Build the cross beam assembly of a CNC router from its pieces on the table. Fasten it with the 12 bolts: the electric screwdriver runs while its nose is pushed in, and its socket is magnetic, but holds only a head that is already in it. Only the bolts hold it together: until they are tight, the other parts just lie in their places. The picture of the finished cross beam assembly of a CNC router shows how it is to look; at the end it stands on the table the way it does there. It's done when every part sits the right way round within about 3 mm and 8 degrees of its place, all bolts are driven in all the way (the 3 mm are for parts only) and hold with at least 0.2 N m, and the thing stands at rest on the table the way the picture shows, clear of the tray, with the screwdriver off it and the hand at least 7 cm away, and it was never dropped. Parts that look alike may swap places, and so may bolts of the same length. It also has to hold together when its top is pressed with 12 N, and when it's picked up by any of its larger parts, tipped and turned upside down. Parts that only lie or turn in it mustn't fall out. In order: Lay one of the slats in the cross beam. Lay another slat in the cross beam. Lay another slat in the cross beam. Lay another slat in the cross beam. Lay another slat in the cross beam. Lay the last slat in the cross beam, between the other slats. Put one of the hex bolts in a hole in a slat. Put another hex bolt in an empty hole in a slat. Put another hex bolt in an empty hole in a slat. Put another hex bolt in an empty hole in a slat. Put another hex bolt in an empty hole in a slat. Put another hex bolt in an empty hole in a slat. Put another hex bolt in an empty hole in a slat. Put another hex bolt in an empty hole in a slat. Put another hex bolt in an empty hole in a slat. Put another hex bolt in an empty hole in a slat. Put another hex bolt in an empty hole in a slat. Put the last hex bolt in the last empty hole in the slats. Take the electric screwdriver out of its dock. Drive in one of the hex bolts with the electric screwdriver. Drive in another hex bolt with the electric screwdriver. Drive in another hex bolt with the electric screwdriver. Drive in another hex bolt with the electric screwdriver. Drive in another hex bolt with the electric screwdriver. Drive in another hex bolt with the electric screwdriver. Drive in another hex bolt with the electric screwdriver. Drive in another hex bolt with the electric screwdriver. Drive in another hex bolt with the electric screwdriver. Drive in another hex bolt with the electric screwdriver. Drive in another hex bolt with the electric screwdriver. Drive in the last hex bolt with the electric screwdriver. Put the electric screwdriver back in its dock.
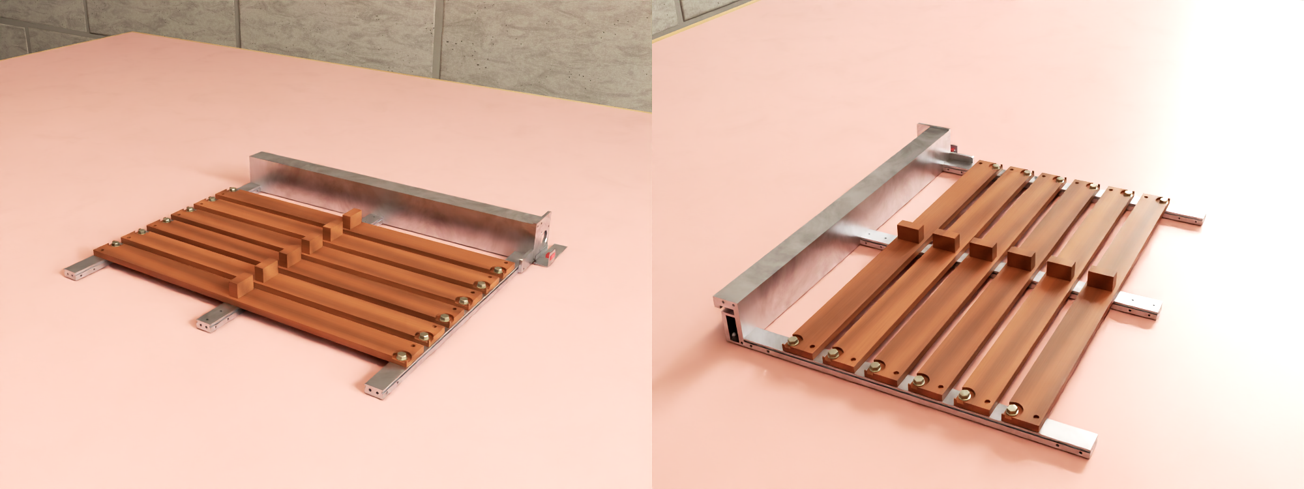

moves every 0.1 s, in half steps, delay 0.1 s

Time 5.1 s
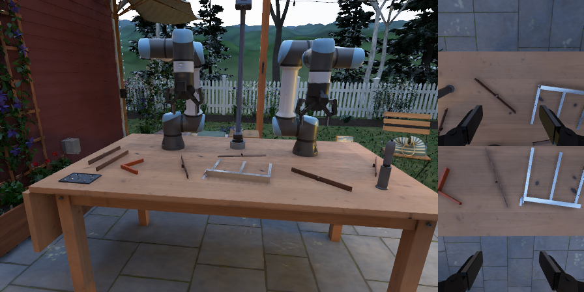C516 R468537495501600500599499488085 L593545483501600500401501512085

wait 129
L502504502498494500500
L505510503496486501494
L507520507494474499500
L510530510490460500489
L513540516486448499500
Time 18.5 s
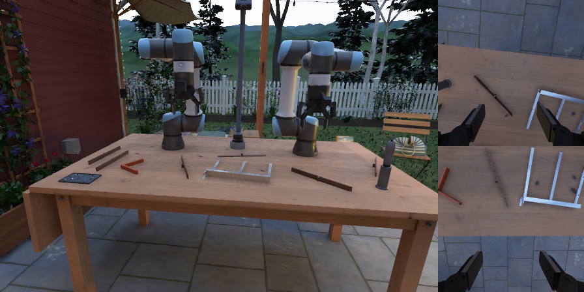C516 R468537495501600500599499488085 L594548484501600497400501498074

L518546519483436497494
L518550521482432493500
L518550521484432491495
L518550521484432489500
L519552523486430488494
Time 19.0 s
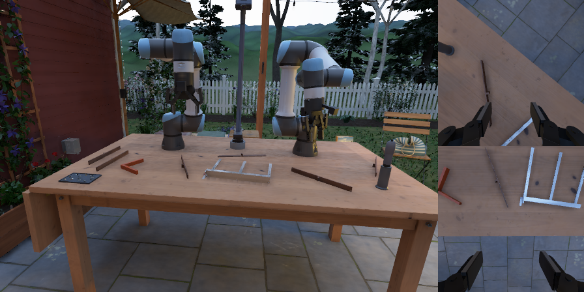C516 R468537495501600500599499488085 L599561489512598485419501441062

L519550525487430486500
L521550525491432483494
L521550525493432483500
L519550523495432483493
L519548523497430482500
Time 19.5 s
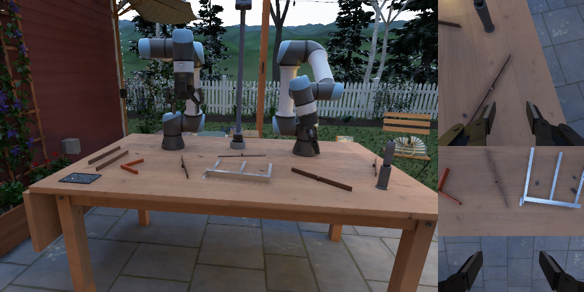C516 R468537495501600500599499488085 L604575496534594491472501404043

L521548525499430482495
L519548525501432482500
L517550525505432481495
L519554525507436484500
L519560527508440486497
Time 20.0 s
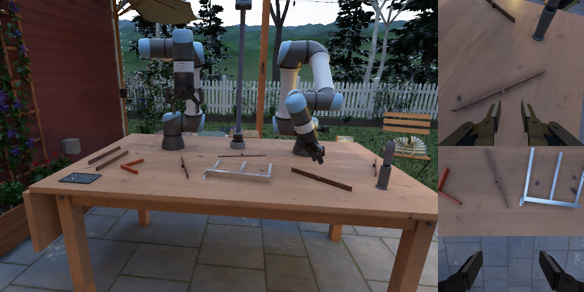C516 R468537495501600500599499488085 L610590503547586521540500408033

L517558525506454489500
L512550522505466493500
L509538515504478497500
L505526507502490498500
L501514504
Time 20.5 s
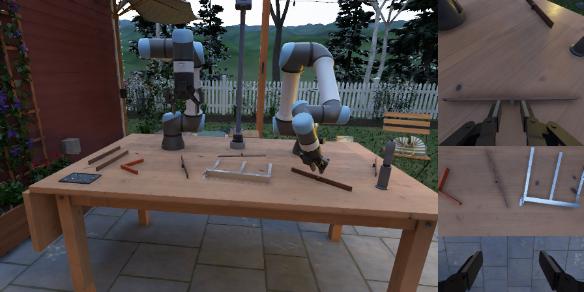C516 R468537495501600500599499488085 L613602508545581537565500424030

hold
hold
hold
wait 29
L500502500500500500497
L500506498500500500507
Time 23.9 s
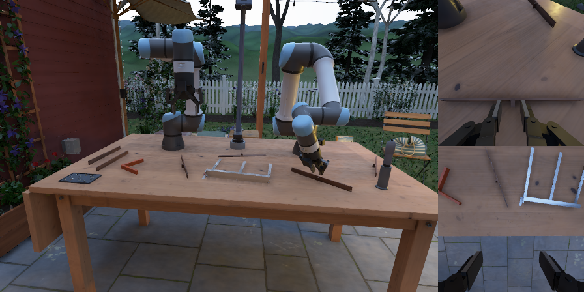C516 R468537495501600500599499488085 L613603508545581537565500424028

L499510496500500500506
L501518494
L501524496500500500507
L502526498
L500524498
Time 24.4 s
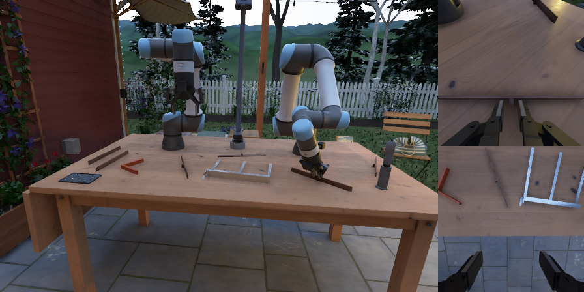C516 R468537495501600500599499488085 L613607507545581538565500424022

L500518500
L500512500
hold
L500502500
L500500500500500500478
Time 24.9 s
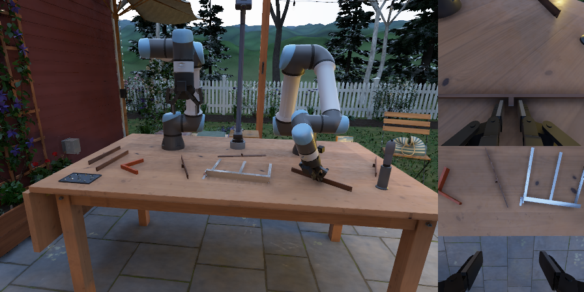C516 R468537495501600500599499488085 L613610507545581537565500424022

hold
hold
hold
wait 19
L500498500
L500490500
